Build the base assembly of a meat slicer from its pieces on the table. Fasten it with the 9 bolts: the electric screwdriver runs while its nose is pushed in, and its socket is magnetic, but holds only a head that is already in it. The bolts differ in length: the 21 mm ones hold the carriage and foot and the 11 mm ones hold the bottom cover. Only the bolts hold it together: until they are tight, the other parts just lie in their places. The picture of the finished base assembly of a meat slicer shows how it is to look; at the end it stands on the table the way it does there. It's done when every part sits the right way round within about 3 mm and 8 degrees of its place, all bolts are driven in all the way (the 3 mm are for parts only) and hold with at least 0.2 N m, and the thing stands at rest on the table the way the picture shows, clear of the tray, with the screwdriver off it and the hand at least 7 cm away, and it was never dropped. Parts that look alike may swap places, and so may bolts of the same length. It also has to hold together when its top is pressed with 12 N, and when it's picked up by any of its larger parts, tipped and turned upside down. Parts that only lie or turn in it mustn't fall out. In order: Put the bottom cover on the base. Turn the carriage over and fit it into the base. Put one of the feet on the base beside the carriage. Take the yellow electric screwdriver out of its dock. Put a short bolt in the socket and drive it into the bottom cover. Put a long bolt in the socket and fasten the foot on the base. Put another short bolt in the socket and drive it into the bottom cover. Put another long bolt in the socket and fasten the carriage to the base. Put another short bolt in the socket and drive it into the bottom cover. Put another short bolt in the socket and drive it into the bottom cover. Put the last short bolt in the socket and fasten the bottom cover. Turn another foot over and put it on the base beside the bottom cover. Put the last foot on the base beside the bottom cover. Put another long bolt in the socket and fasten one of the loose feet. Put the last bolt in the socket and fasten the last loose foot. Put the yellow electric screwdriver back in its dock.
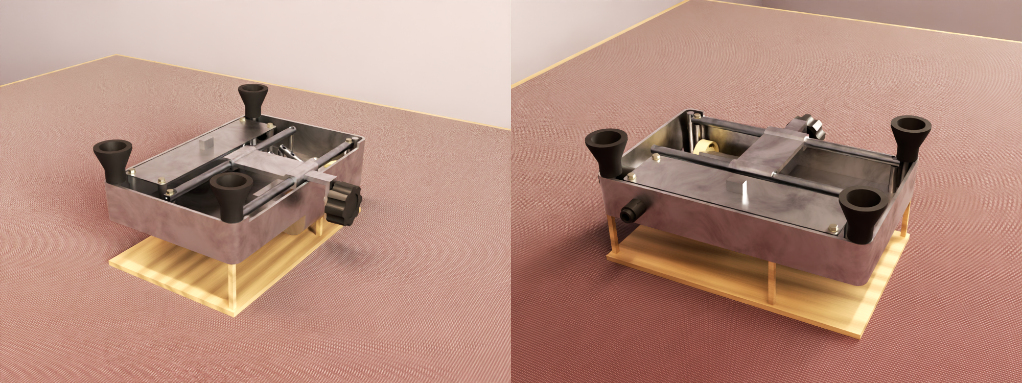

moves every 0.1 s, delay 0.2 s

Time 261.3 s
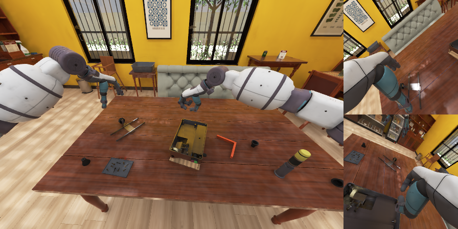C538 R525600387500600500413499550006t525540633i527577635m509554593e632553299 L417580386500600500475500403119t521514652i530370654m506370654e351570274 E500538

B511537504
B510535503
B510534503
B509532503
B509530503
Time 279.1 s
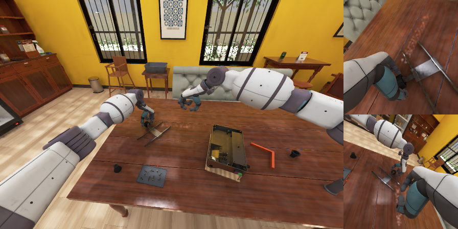C538 R525600387500600500413499550006t525540633i527577635m509554593e632553299 L450654416481592466438462432034t521479653i521404655m509445593e408587312 E500538

Li501505500
Lt501496500i501505500
Lt500496500i500505500
Lt500496500i499500500
Lt500497499i500503499
Lt501487497i502514497m500500497
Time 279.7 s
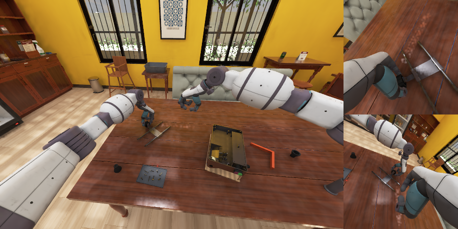C538 R525600387500600500413499550006t525540633i527577635m509554593e632553299 L450654416481592466438462432025t521473654i522411655m509445593e408587312 E500538

Lt502479494i504524494m500501496
Lt502475493i504528492
Lt502475494m500500496
Lm500500496
Li504527493m500500496
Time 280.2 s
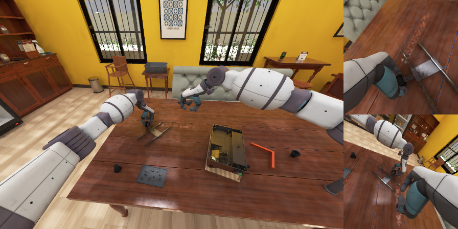C538 R525600387500600500413499550006t525540633i527577635m509554593e632553299 L450654416481592466438462432020t522470653i522412654m509446589e408587312 E500538

Lm500500496
Lm500500496
Lm500500496
Lm500500496
Lm500499497
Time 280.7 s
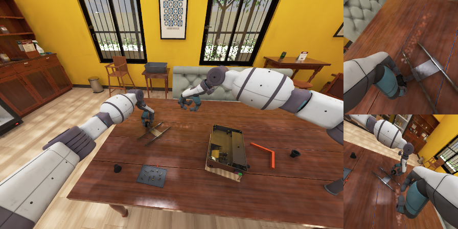C538 R525600387500600500413499550006t525540633i527577635m509554593e632553299 L450654416481592466438462432021t522470653i522412655m509446582e408587312 E500538

hold
Lm500499499
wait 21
L500499500
L501496499500499499500
L502492498500497499500
L504485496500495499500
L506478494500493498500
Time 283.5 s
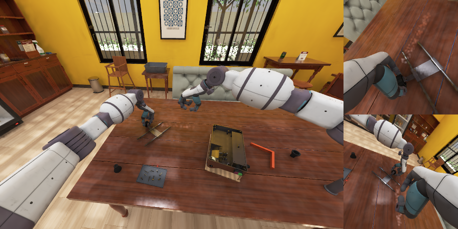C538 R525600387500600500413499550006t525540633i527577635m509554593e632553299 L450653415482592466438462431021t521470653i522412655m509445579e407587312 E500538

L508471492501491497500
L510468489501489497500
L513468486502489496500
L514471484503490495500
L517473481504490495500e478504486
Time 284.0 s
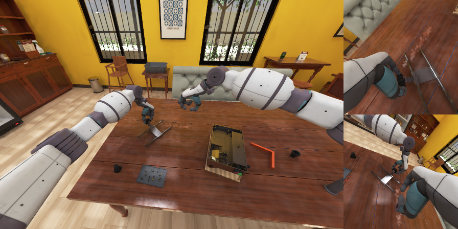C538 R525600387499600500413499550006t525540633i527577635m509554593e632553299 L454642412490593466447465423021t521470653i522412655m509445579e400587309 E500538

L519475480504491495500
L521478478505493495500
L521481478506494495500
L519483480506497496500
L515483484506502498500
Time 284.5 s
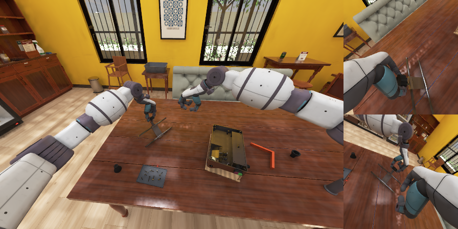C538 R525600387499600500413499550006t525540633i527577635m509554593e632553299 L465628402503597474459478411021t521470653i522413655m509445579e388591300 E500538

L510483490506507500500t503475493
L506484495506510502500
L502485500506514503500
L499487503506516505500
L496491504506517505500e497489504
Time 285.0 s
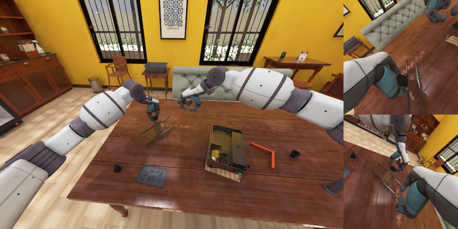C538 R525600387499600500413499550006t525540633i527577635m509554593e632553299 L471621396503599485453488412021t521470653i522413655m509445579e385591298 E500538

L496493503506517505500
L496495503506517504500
L496496503507517504500
L496497503507517503500
L496497503508517503500
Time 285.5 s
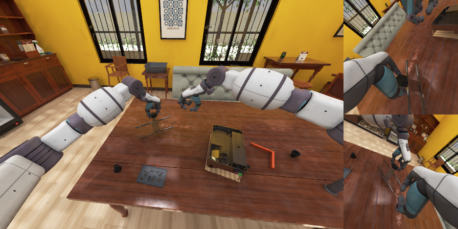C538 R525600387500600500413499550006t525540633i527577635m509554593e632553299 L469617398491600498430492429021t521470653i522413655m509445579e383587299 E500538

L496499502508516502500
L496500502508516502500
L495502502508517501500
L495504503508517501500t503475493
L494507500508516501500
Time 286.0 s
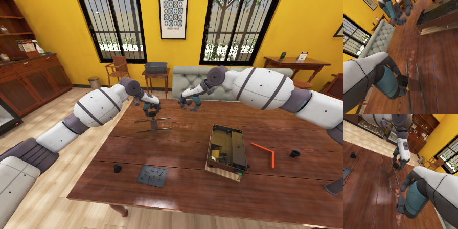C538 R525600387500600500413499550006t525540633i527577635m509554593e632553299 L466617401488598517411497455021t521470653i522413655m509445579e380587297 E500538

L494508497507514500500e490503491
L494508490506512500500
L493508483504509499500
L492508475502506497500
L491508469501503495500
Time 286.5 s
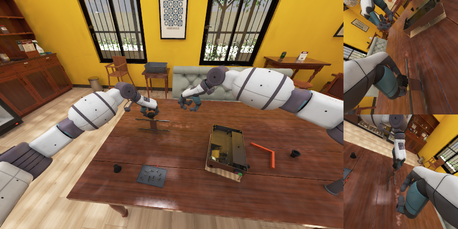C538 R525600386500600500413499550006t525540633i527577635m509554593e632553299 L464620400492595531403500477021t521470653i522414655m509445578e376589293 E500538

L491508465499502494500
L490511464498502492500
L489515465497503491500
L489518467497504490500e479507467
L489521470496505490500
